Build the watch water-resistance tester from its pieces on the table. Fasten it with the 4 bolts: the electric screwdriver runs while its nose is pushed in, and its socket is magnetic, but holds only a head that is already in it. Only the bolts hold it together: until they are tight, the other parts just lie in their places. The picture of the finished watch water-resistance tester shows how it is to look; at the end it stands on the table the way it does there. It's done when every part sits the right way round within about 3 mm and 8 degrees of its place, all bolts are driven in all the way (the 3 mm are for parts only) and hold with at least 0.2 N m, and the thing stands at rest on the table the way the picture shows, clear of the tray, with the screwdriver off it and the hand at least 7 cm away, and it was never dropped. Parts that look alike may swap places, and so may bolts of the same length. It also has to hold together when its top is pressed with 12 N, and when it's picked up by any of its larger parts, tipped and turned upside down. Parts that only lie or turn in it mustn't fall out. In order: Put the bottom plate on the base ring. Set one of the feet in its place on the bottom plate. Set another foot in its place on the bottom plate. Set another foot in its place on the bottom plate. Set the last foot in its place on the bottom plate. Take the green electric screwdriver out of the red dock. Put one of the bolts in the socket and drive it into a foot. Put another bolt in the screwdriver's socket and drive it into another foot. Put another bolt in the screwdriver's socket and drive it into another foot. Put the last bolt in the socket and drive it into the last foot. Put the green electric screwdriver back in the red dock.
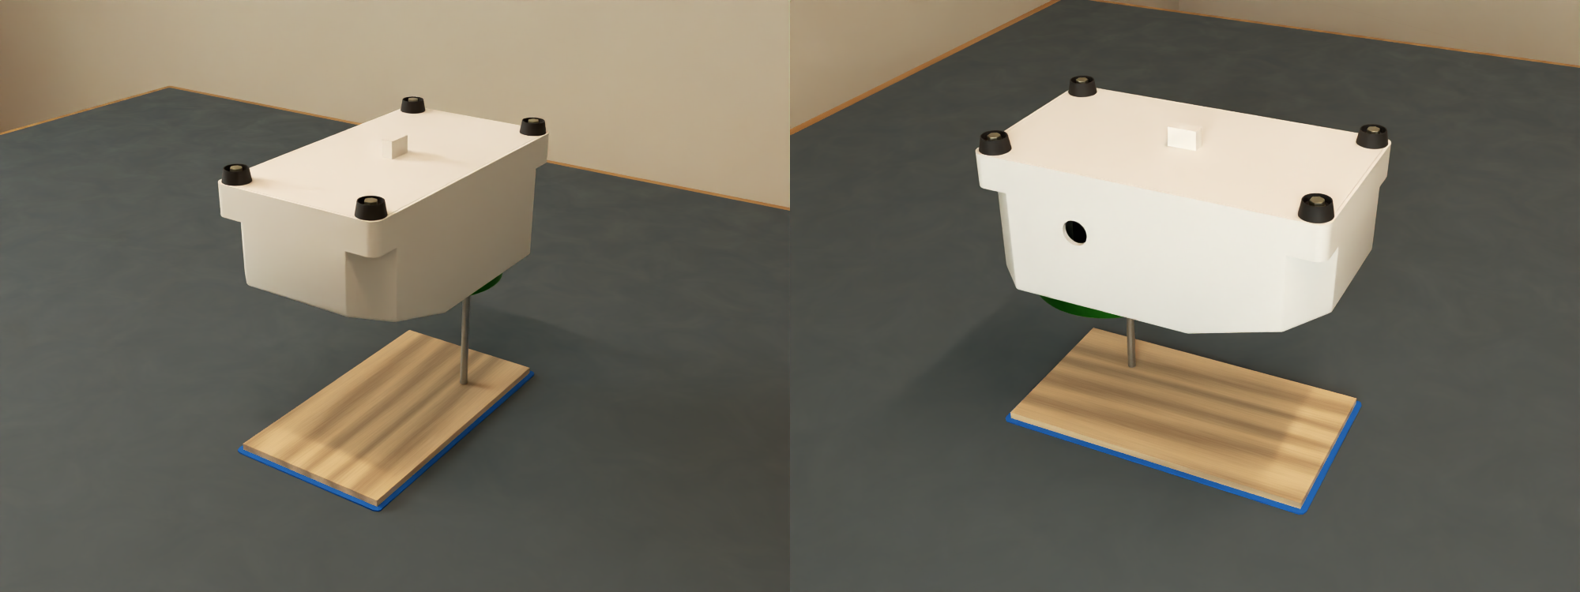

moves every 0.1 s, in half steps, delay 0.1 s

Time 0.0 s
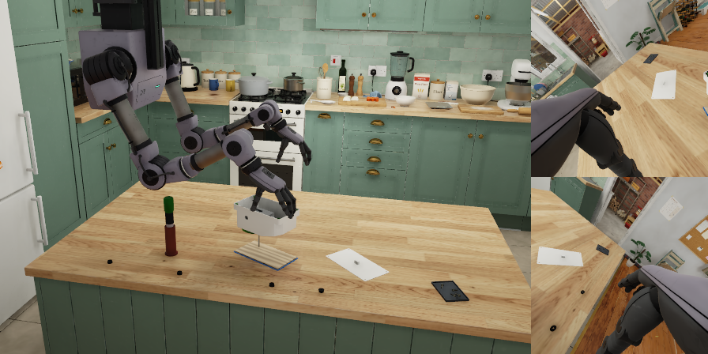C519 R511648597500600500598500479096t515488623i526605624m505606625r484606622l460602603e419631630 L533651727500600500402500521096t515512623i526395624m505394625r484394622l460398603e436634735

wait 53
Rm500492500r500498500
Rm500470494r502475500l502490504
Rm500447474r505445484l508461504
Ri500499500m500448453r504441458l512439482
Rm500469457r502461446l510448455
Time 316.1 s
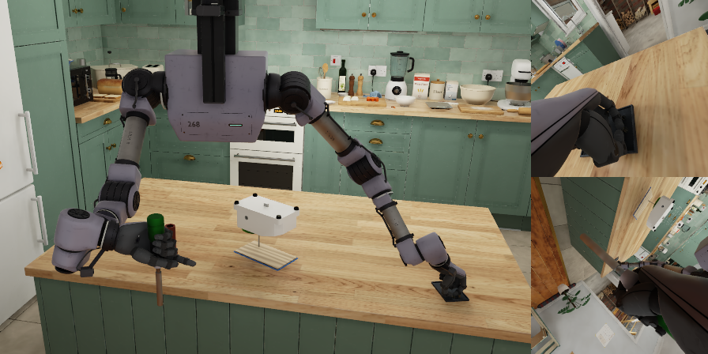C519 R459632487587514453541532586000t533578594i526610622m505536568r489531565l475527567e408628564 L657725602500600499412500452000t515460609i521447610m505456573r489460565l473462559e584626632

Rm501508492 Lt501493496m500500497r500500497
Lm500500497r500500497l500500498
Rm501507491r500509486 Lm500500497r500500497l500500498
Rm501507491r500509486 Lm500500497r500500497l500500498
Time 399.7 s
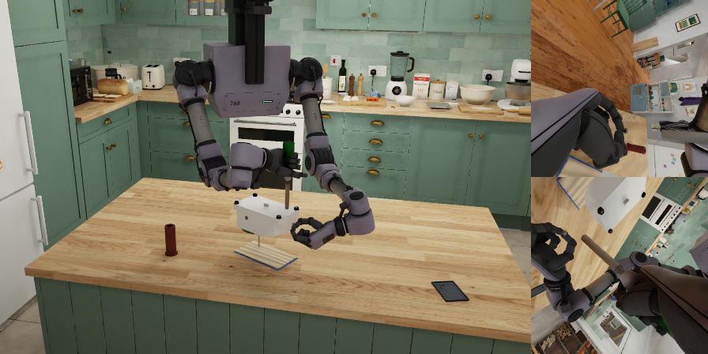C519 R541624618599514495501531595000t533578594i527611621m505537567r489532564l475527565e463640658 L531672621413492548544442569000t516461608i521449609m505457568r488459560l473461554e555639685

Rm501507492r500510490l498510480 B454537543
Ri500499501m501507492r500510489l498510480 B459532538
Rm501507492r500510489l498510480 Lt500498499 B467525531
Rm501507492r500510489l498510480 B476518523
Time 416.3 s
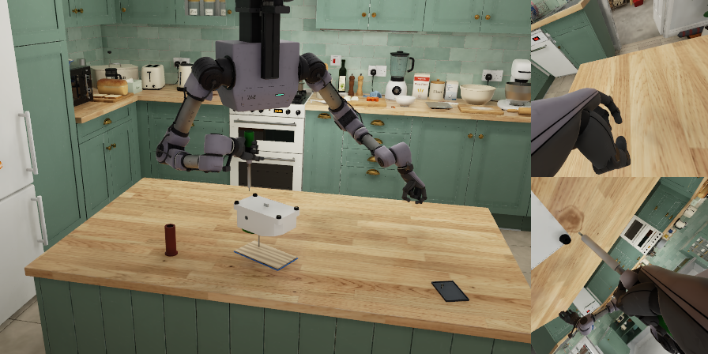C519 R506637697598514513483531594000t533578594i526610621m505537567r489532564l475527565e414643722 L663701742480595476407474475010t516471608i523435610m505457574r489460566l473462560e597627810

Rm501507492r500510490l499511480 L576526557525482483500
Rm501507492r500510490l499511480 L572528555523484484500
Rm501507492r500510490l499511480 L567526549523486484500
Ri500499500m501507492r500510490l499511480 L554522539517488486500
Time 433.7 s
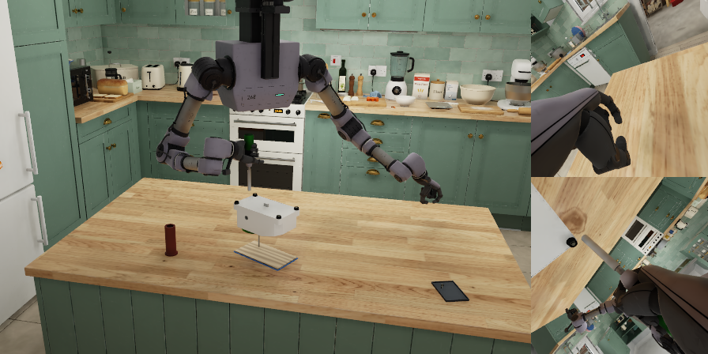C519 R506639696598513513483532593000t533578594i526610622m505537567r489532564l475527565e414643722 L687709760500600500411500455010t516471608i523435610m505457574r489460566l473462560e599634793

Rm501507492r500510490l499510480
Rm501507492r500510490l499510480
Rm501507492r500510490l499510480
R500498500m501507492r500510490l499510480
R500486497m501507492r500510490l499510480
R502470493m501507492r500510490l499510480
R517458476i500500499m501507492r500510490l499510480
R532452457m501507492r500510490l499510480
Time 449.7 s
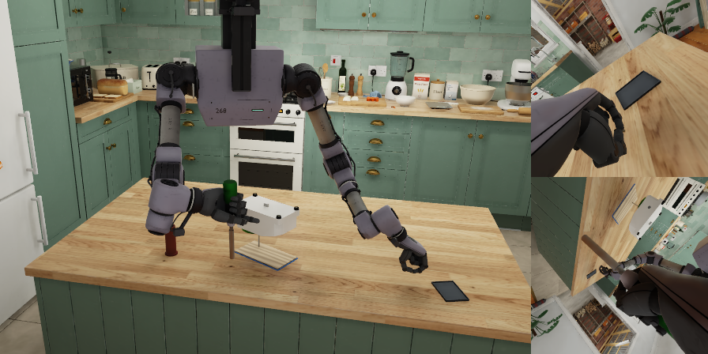C519 R497632544595513471523532592000t533578594i526610621m505538567r489532564l475527565e432629610 L629717626500600500400500492000t515459608i521448609m505456567r488459559l473461554e573644696

Rm501507492r500510490l499510480 L439516523500490500500
Rm501507492r500510490l499511480 L466524514
Rm501507492r500510490l499511480 L488526504
Rm501507492r500510490l499510480
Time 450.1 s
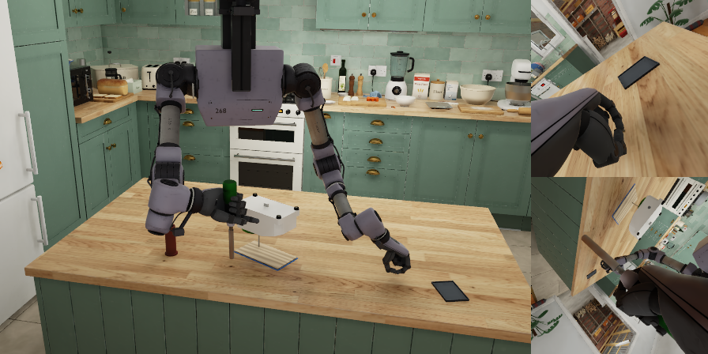C519 R497632544595513471523532592000t533578594i526610621m505538567r489532564l475528565e432629610 L619721631500600500401500487000t515459608i521448609m505456567r488459559l473461554e564647700

Rm501507492r500510490l499510480 L500504497
Rm501507492r500510490l499510480
Rm501507492r500510490l499510480
Rm501507492r500510490l499510480
Rm501507492r500510490l499510480 L500502500
Rm501507492r500510490l499510480 L500506500
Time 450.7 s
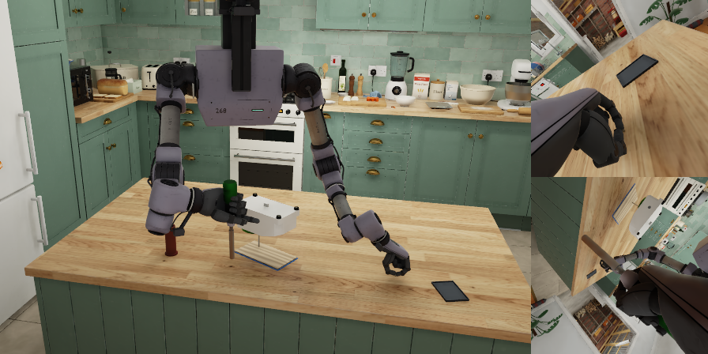C519 R497632544595513471523532592000t533578594i526610621m505538567r489532564l475527565e432629610 L619723631500600500401500487000t515459608i521448609m505456567r488459559l473461554e563647699

Ri500501500m501507492r500510490l499511480 L500508500
Rm501507492r500510490l499511480 L500510500
Rm501507492r500510490l499510480 L500510500
Rm501507492r500510490l499510480 L500512500
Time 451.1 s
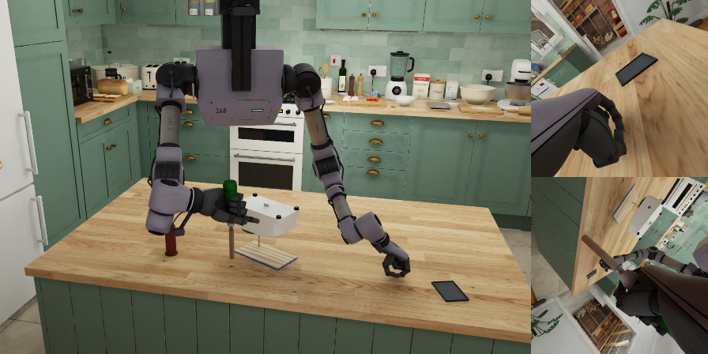C519 R497632544595513471523532592000t533578594i527611621m505538567r489532564l475528565e432629610 L619724631500600500401500487000t515459608i521448609m505456567r488459559l473461554e563647698

Rm501507492r500510490l499510480 L500510500t501497498
Ri500499501m501507492r500510490l499510480 L500508500
Rm501507492r500510490l499510480 L500506500
Rm501507492r500510490l499510480 L500500500
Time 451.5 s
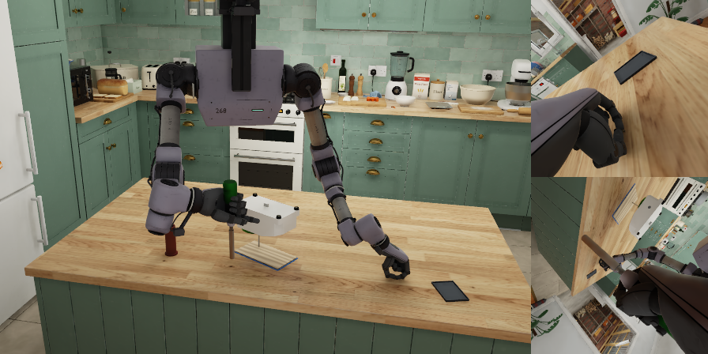C519 R497632544595513471523532592000t533578594i527611622m505538567r489532564l475527565e432629610 L619726630500600500401500487000t515460607i521448609m505456567r488459559l473461554e563648697

Ri500499500m501507492r500510490l499510480 L498498501i500503499
Ri500498500m501507492r500510490l499510480
Rm501507492r500510490l499510480
Ri500501499m501507492r500510490l499511480
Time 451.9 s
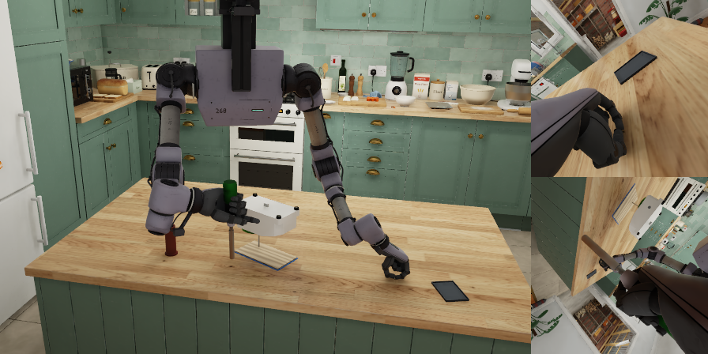C519 R497632544595513471523532592000t533578594i526609622m505538567r489532564l475527565e432629610 L619726631500600500401500487000t515460608i521448609m505456567r488459559l473461554e563648697

Rm501507492r500510490l499511480
Rm501507492r500510490l499510480 Lt501497499
Rm501507492r500510490l499510480 Lt500499500i500501500
Rm501507492r500510490l499510480 Lt500501500i500499500
Rm501507492r500510490l499510480
Rm501507492r500510490l499510480 Lt500501500i500499500
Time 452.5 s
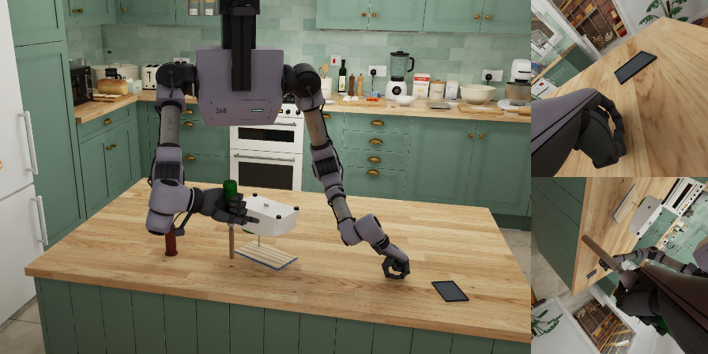C519 R497632544595513471523532592000t533578594i526610621m505538567r489532564l475527565e432629610 L619726631500600500401500487000t515461608i521448609m505456567r488459559l473461554e563648697

Rm501507492r500510490l499511480 Lt500501500i500499500
Rm501507492r500510490l499511480 Lt500503500i500497500
Rm501507492r500510490l499510480 Lt501507500i501493500m500500502r500500502l500500501
Rm501507491r500510490l499510480 Li501492500m500501504r500501504l500501503
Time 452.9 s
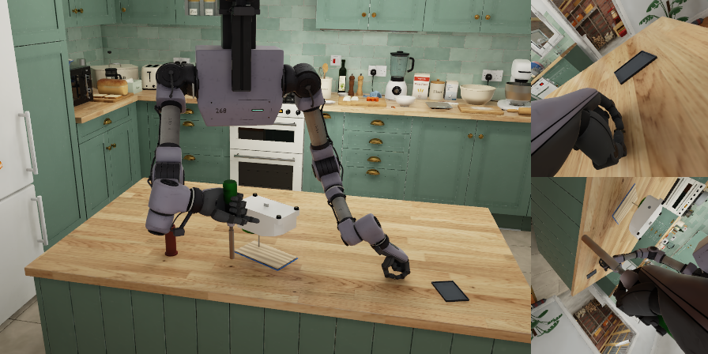C519 R497632544595513471523532592000t533578594i526610621m505538567r489532564l475528565e432629610 L619726631500600500401500487000t515462608i521446609m505456567r488459559l473461554e563648697

Rm501507491r500510490l499510480 Lm500501505r500501505l500501504
Rm501507492r500510490l499511480 Lm500500504r500501504l500501504
Rm501507492r500510490l499511480 Lm500500503r500500503
Ri500500501m501507492r500510490l499511480
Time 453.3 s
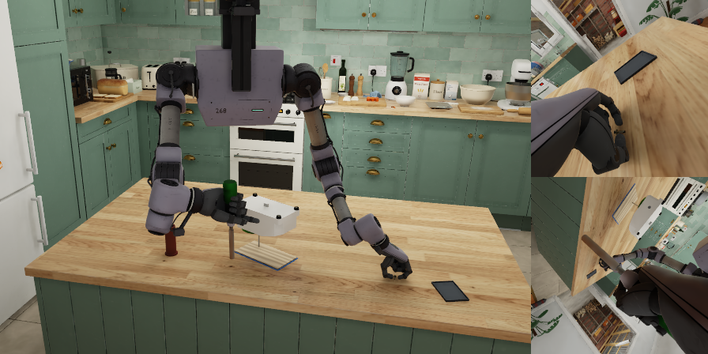C519 R497632544595513471523532592000t533578594i526610621m505537566r489532564l475527565e432629610 L619726631500600500401500487005t516468608i522438609m505457572r489460564l473462558e563648697

Rm501507492r500510490l499510480 Lr500500501
Rm501507492r500510490l499510480
Rm501507492r500510490l499510480
Ri500499500m501507492r500510490l499511480
Rm501507492r500510490l499511480
Rm501507492r500510490l499510480
Ri500502499m501507492r500510490l499510480
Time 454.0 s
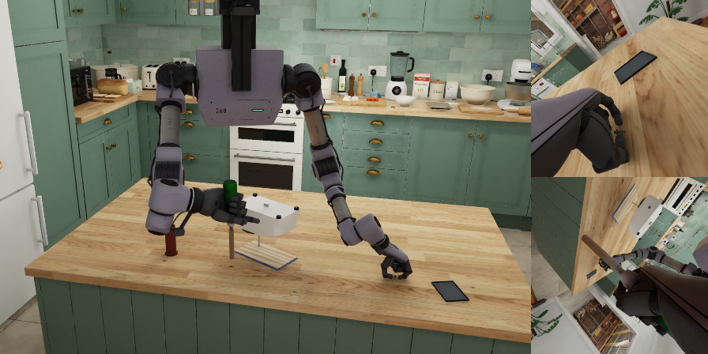C519 R497632544595513471523532592000t533578594i526611621m505537566r489532564l475527565e432629610 L619726631500600500401500487005t516468608i522438609m505457574r489460566l473462559e563648697

Rm501507492r500510490l499510480
Ri500501499m501507492r500510490l499511480
Rm501507492r500510490l499511480
Rm501507492r500510490l499511480
Rm501507492r500510490l499510480
Rm501507492r500510490l499510480
Ri500499501m501507492r500510490l499510480
Rm501507492r500510490l499511480
Rm501507492r500510490l499511480
Rm501507492r500510490l499511480
Rm501507492r500510490l499510480
Rm501507492r500510490l499510480
Rm501507492r500510490l499510480
Rm501507492r500510490l499511480
Ri500500499m501507492r500510490l499511480
Rm501507492r500510490l499511480
Rm501507492r500510490l499510480
Rm501507492r500510490l499510480
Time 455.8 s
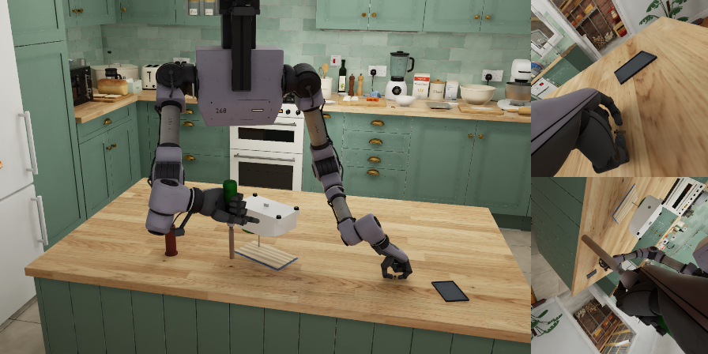C519 R497632544595513471523532592000t533578594i526610621m505537566r489532564l475528565e432629610 L619726631500600500401500487005t516468608i522438609m505457574r489460566l473462559e563648697

Ri500499501m501507492r500510490l499511480
Rm501507492r500510490l499511480
Rm501507492r500510490l499511480
Ri500501500m501507492r500510490l499510480
Rm501507492r500510490l499510480
Rm501507492r500510490l499510480
Rm501507492r500510490l499511480
Rm501507492r500510490l499511480 L500498500
Rm501507493r500510490l499511480 L500484500
Rm501507493r500510490l499510480 L500466500
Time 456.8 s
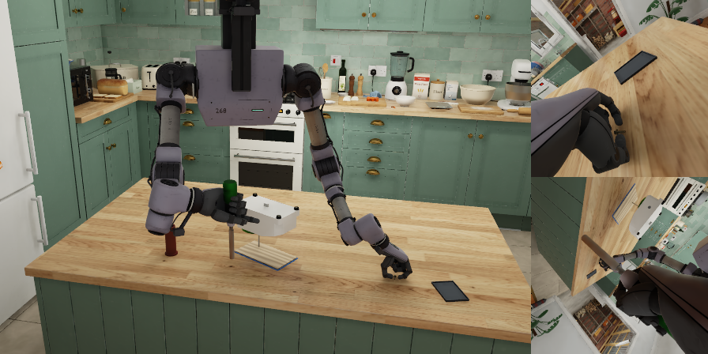C519 R497632544595513471523532592000t533578594i526610621m505537566r489532564l475528565e432629610 L619725631500600500401500487005t516468608i522438609m505457574r489460566l473462559e563648697

Rm501507492r500510490l499510480 L502454499500506500500
Rm501507492r500510490l499510480 L500452497500512500500
Rm501507492r500510490l499510480 L500466497500522500500
Rm501507492r500510490l499510480 L500484497500532500500
